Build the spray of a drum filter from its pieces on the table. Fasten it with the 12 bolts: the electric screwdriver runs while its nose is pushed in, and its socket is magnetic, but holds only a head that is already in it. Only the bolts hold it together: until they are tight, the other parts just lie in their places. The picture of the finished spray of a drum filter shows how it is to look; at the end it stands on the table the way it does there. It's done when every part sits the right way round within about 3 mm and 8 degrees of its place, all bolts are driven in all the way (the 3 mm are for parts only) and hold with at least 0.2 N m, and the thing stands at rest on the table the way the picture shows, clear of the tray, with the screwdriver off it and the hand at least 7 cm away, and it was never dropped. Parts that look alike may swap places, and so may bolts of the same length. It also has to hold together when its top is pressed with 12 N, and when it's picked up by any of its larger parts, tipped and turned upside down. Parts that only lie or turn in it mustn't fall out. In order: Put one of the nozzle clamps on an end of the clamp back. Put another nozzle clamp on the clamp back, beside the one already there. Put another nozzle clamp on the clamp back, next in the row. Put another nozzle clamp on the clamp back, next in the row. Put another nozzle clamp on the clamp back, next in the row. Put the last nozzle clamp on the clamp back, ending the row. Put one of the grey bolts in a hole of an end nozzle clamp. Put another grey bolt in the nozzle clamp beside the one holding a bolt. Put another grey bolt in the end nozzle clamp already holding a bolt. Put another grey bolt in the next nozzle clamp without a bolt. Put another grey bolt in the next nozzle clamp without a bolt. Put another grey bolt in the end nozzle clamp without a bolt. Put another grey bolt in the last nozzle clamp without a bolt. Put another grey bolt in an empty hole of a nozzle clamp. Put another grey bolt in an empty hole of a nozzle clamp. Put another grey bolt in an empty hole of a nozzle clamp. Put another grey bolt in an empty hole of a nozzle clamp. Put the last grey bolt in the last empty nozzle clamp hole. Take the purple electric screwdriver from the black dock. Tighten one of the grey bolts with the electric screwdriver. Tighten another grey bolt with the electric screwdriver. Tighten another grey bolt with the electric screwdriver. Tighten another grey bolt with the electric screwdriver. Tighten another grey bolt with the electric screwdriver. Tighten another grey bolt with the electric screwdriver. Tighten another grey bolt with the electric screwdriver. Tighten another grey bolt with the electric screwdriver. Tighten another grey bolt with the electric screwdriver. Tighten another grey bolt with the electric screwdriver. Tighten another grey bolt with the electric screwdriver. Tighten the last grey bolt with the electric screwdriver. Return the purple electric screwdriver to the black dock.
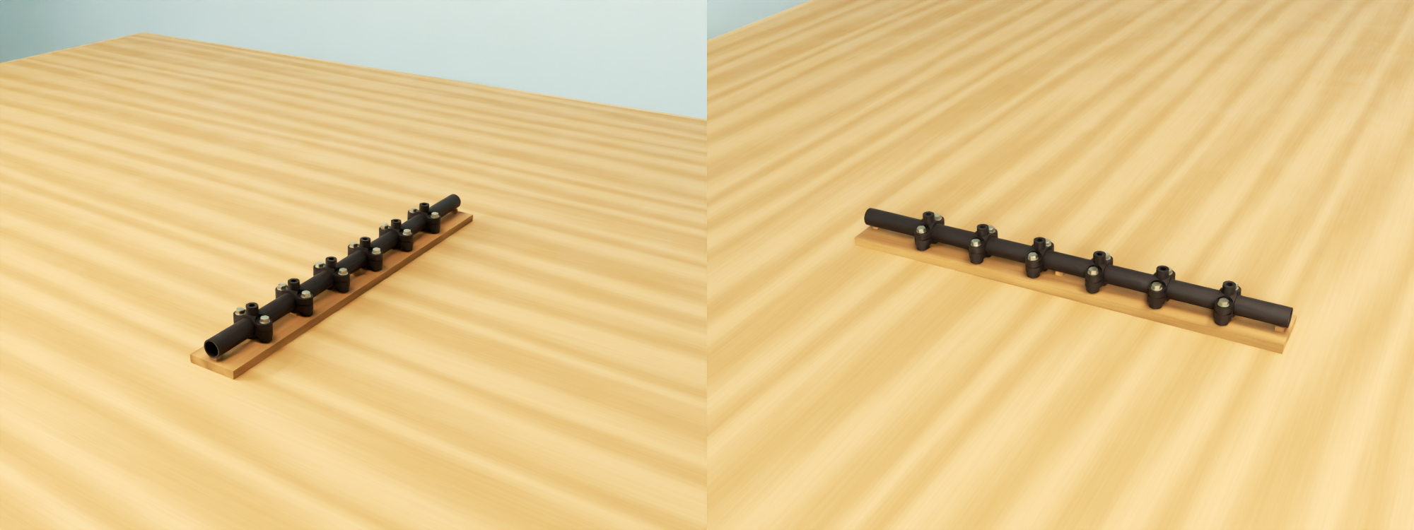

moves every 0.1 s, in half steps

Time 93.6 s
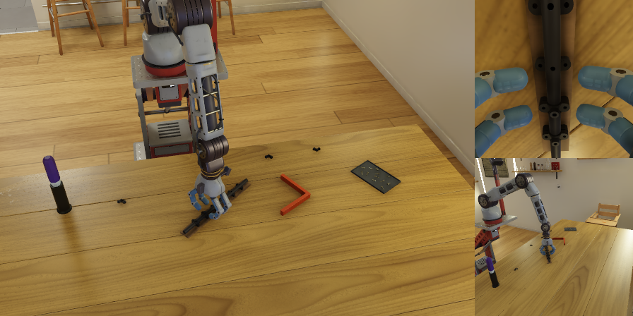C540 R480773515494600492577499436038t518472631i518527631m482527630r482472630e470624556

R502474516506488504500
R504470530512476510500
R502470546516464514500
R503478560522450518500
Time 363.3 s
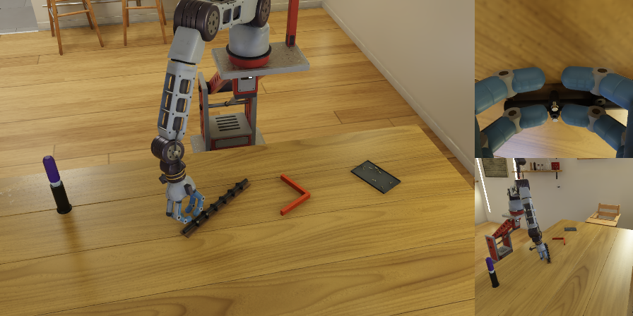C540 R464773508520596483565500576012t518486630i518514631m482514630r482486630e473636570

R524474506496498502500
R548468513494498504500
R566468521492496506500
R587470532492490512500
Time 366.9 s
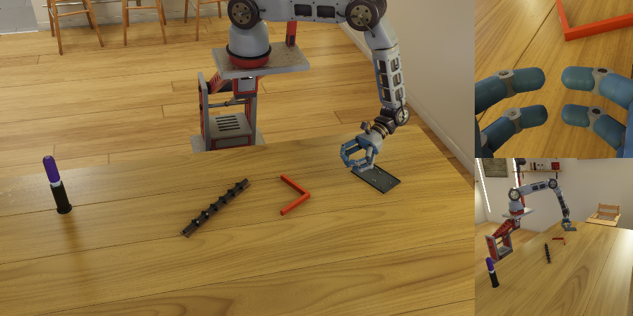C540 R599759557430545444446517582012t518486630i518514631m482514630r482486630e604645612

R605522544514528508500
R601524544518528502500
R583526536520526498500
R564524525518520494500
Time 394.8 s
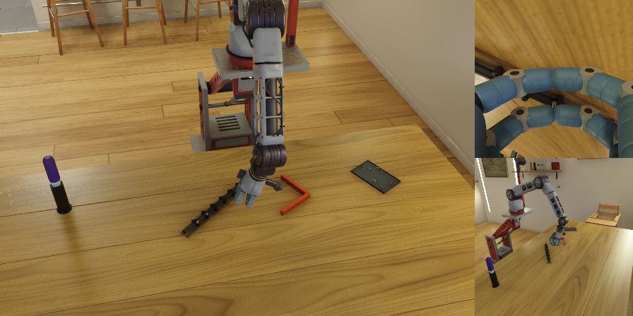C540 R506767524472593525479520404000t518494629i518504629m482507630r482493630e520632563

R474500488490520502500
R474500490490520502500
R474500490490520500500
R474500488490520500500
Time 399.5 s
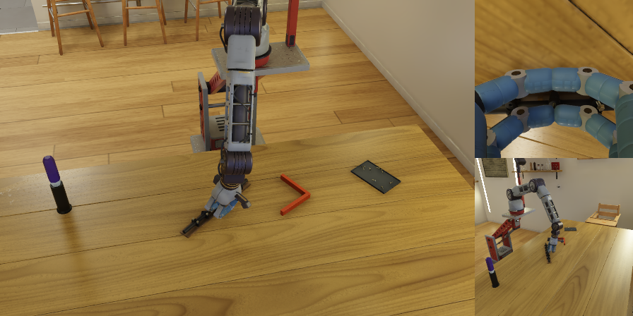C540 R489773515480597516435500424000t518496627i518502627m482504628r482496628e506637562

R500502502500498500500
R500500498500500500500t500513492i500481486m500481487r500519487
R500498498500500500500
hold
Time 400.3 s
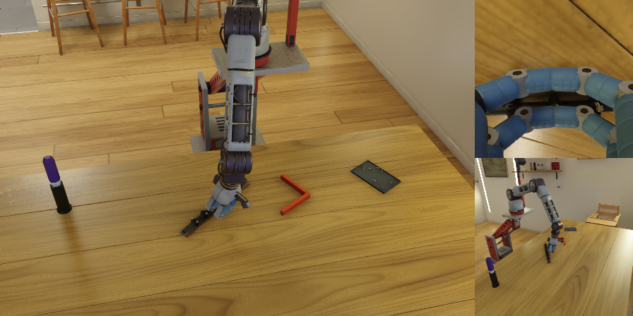C540 R489773515480597516436500423000t518496628i518502628m482503628r482497628e506637562

hold
Rr500520486
hold
hold
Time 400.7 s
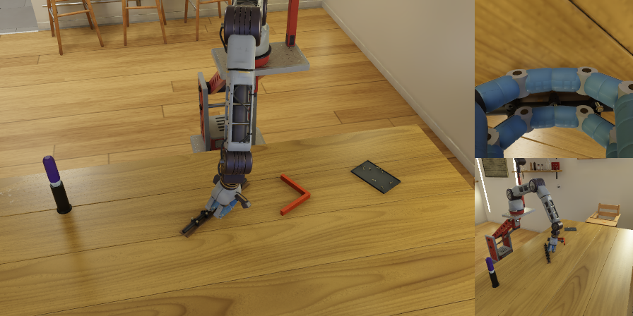C540 R489773515480597516436499423000t518496628i518502628m482503628r482497628e506637562

R500498500t500511492i500483488m500483488r500517488
R500496500t500510494i500485491m500486491r500514491
R500492500500498500500t500508495i500487492m500488492r500512492
R502490500t500508495i500488493m500489493r500511493
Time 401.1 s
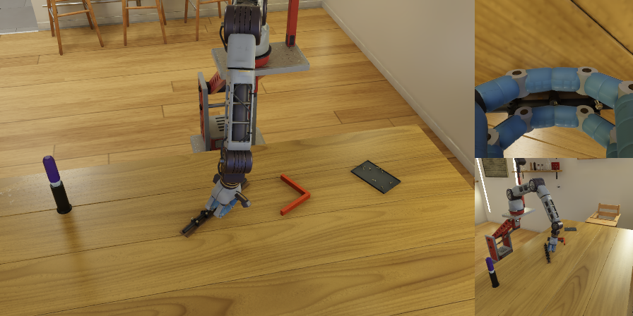C540 R489772515480597516436500423000t518496629i518503629m482504629r482497629e506636562

R504488498500496500500t500507496i500489493m500490494r500510494
Ri500490494
Rt500507496m500491495r500509495
hold
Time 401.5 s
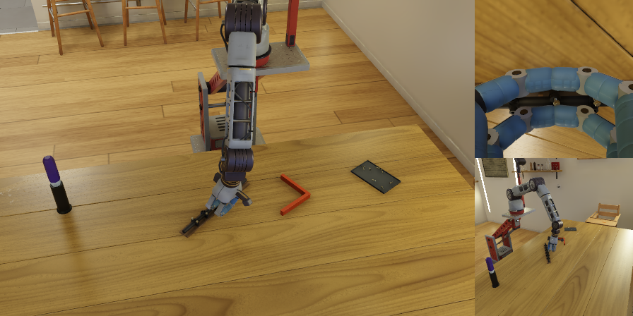C540 R489771515479597516438500422000t518495630i518503629m482504629r482496629e506635562

Ri500491494
Rt500506496
Rr500509495
hold
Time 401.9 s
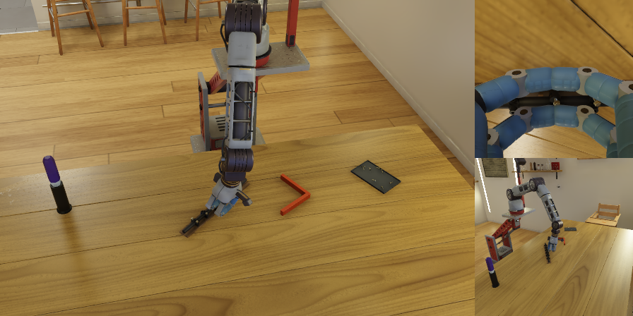C540 R489771515479597516438500422000t518495630i518503629m482504629r482496629e506635562

Ri500491495m500491495
hold
hold
hold
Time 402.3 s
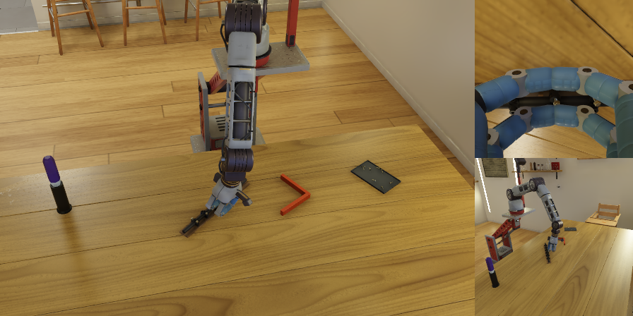C540 R489771515479597516438500422000t518495630i518503630m482504630r482496629e506635562

hold
hold
Rt500504497i500494496m500494496r500505496
Rt500497499i500503499m500502499r500498499
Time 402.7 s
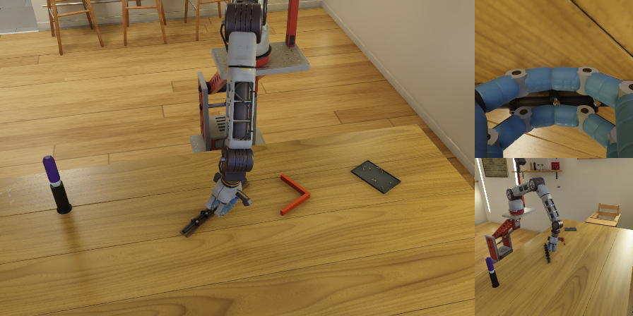C540 R489771515479597516438500422000t518495630i518503630m482504630r482496629e506635562

Rt500492501i500510501m500509501r500491501
Rt500491501i500510501m500510501r500491501
Rt500494501
hold
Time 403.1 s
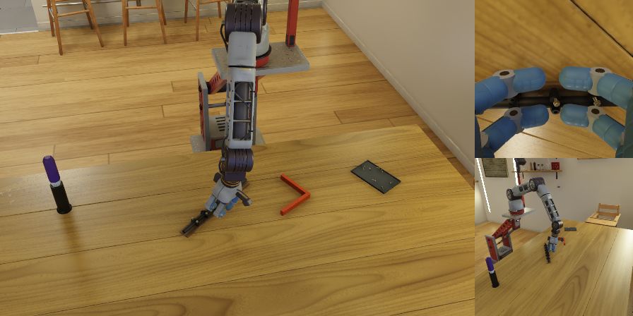C540 R489771515479597516438500422011t518486631i518513630m482514630r482487630e506635562

Rm500501500
Ri500501500
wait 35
R500498500
R500494500
R504488502502500498500
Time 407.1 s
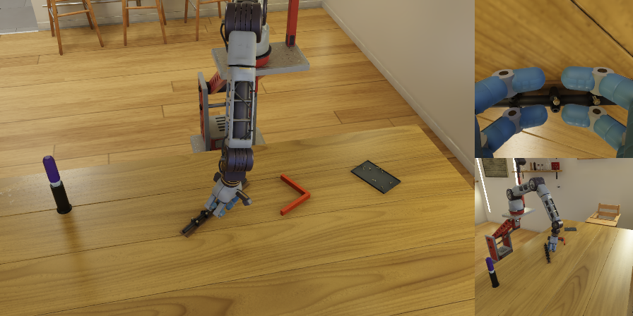C540 R489770515479597516438500422012t518486631i518514630m482514630r482486630e506635563

R516482504504498496500
R536480509506494494500
R562484517508488488500
R582488524510484482500
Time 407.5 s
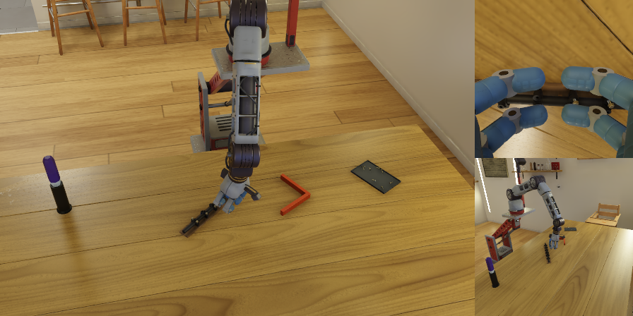C540 R498767518484597519442507419012t518486631i518514630m482514630r482486630e509632563

R598492526512480478500
R610496526514478476500
R614500528514478474500
R616502528513480472500
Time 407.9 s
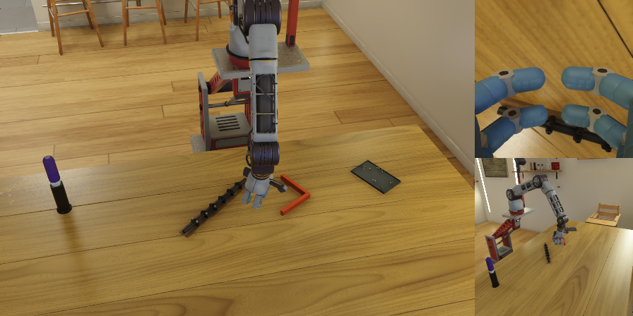C540 R520766523496596527458523412012t518486631i518514630m482514630r482486630e518630564

R614504528511480470500
R614504526511478470500
R612502526509478468500
R612502528509478468500
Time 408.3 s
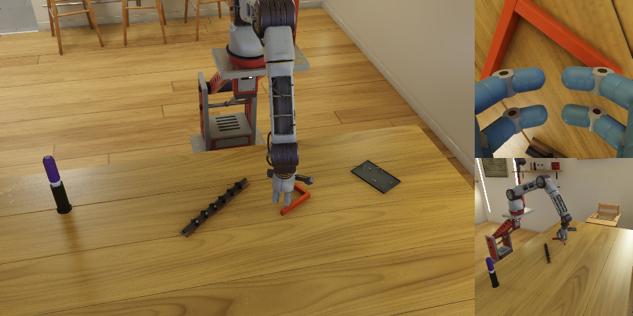C540 R544767529511594533477535409012t518486631i518514630m482514630r482486630e527632564

R609500530507480468500
R611500530505480468500
R609498532503480466500
R609500532503480466500
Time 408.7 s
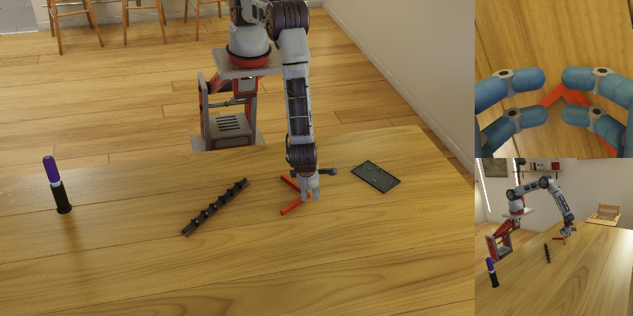C540 R567766536526589539499540408012t518486631i518514630m482514630r482486630e536634565

R609498530503482466500
R610498528501482466500
R608496528499482464500
R606498526499484464500
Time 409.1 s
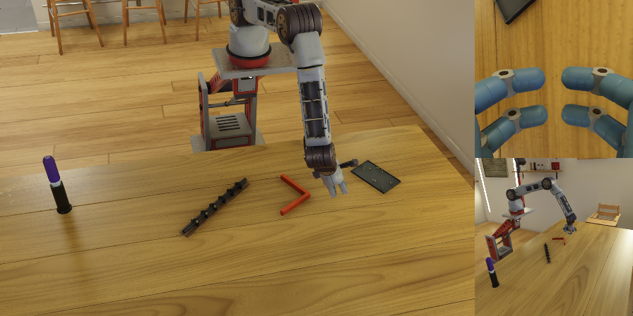C540 R589765542540581543520538410012t518486631i518514630m482514630r482486630e545637567

R606498526499484464500
R608500524495484464500
R610500526493484462500
R610500526493486462500
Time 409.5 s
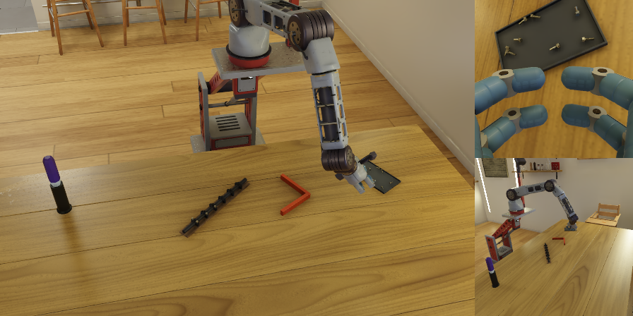C540 R611765547554571546539527412012t518486631i518514630m482514630r482486630e554643569

R608500528493488462500
R606502528491488462500
R604506528489488464500
R596508526489490466500
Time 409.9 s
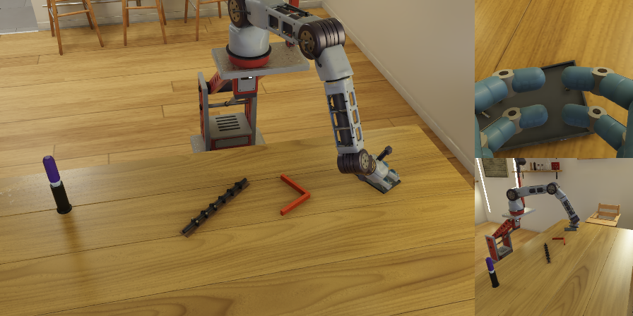C540 R633765553565559547552510415012t518486631i518514630m482514630r482486630e563650572

R578508523491494472500
R554506517492496478500
R532508511
R516508504498500494500
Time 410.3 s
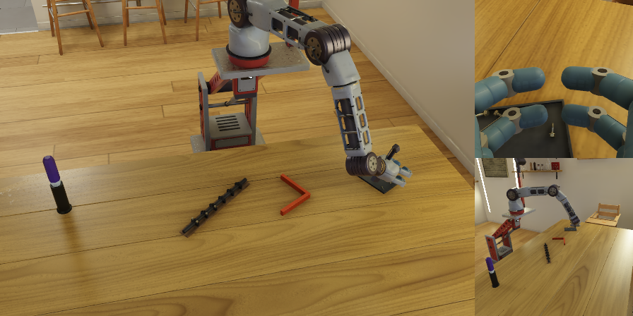C540 R643766556571553547555500416012t518486631i518514630m482514630r482486630e569656574

hold
hold
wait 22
R498502498498500498500
R494506498
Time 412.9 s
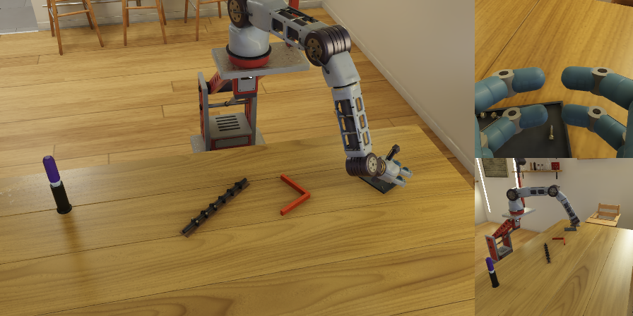C540 R643766556572552546555499416012t518486631i518514630m482514630r482486630e569657574

R492510500496502498500
R492510500494502498500
R492510500494502496500
R490508498494502496500
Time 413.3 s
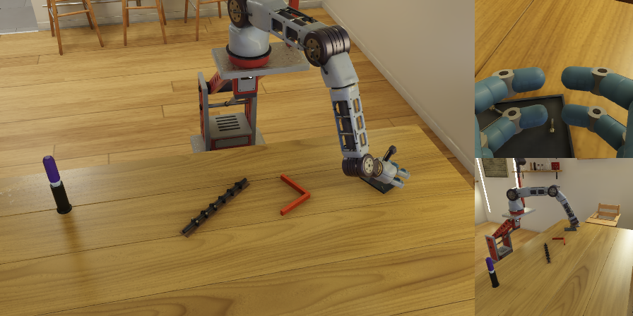C540 R642768556573552544554495416012t518486631i518514630m482514630r482486630e568657574

R490508498494502496500
R490506498494502496500
R488508498494504496500
R492508500
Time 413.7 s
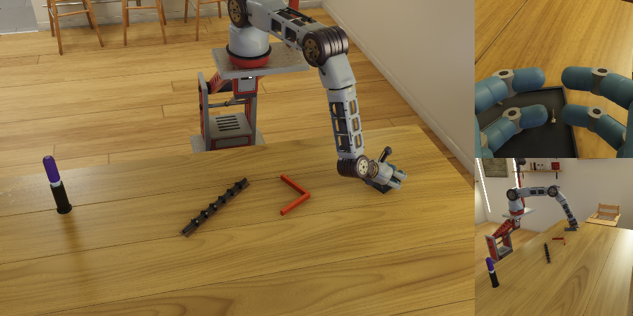C540 R640770555576552540552490415012t518486631i518514630m482514630r482486630e567657573

R496508500
R502510500
hold
R500506500
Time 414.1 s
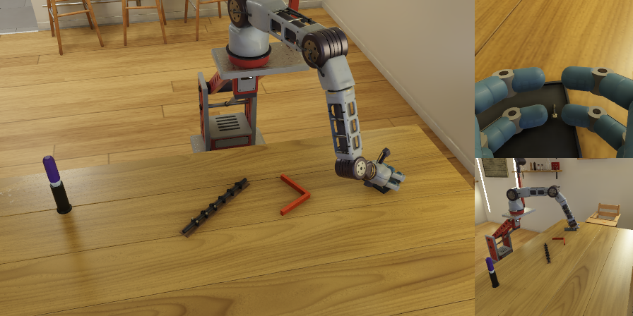C540 R640771555576552539551489415012t518486631i518514630m482514630r482486630e567658573

R500504500
hold
R502502500
R500504500
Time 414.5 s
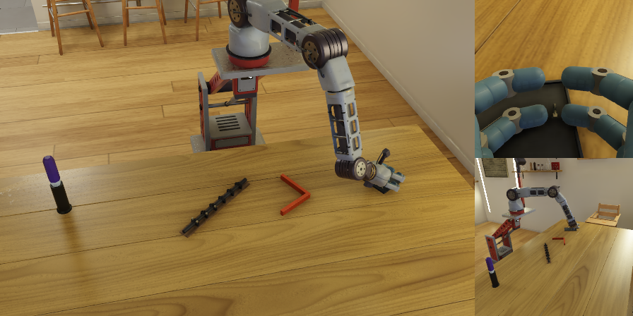C540 R640772555576552539551489415012t518486631i518514630m482514630r482486630e567659573

hold
R500500500
hold
Rm500500501
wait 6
R500500502t500503500i500497500m500497500r500502500
Rt500505500i500495500m500495500r500505500
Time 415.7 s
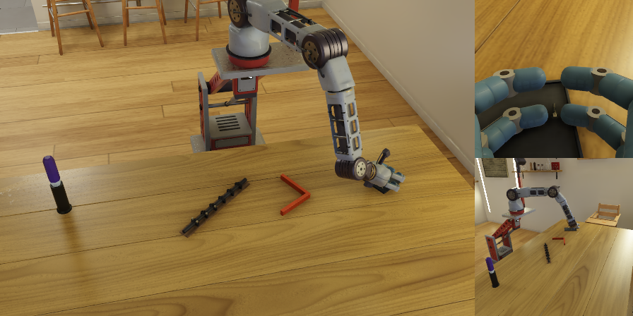C540 R640772555576552539551489415009t518488631i518513630m482513631r482487630e567659573

Rt500505500m500495500
Rt500504500i500495500m500495500r500505500
Rt500504500i500495500m500495500r500505500
Ri500495500m500495500r500505500
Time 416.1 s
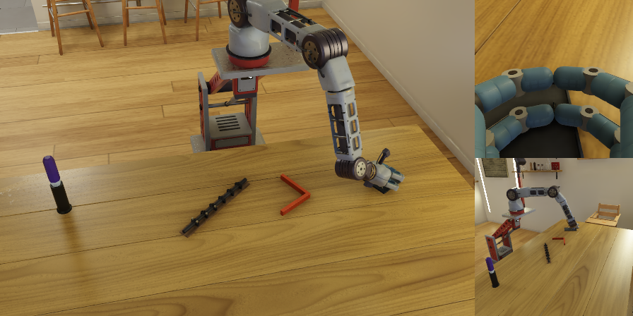C540 R640772555576552539551489415000t518493631i518507631m482507631r482492631e567659573

Rt500499500i500499500m500499500r500501500
Rt500501498i500497497m500496497r500503497
R500502500t500502497i500496496m500495495r500505496
Ri500496497m500495496
